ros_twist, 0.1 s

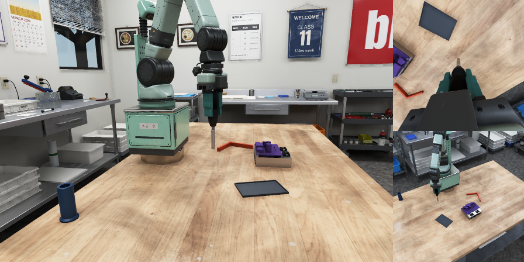R 267 -238 248, 1 0 -100, -55 -84 0, 33. Camera 391 -1065 372, -21 95 -22, 98 21 -2

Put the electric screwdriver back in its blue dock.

twist: {linear: {x: -0.146, y: -0.168, z: 0.009}, angular: {x: 0.02, y: -0.02, z: -0.31}}
gripper: {position: 0.000}
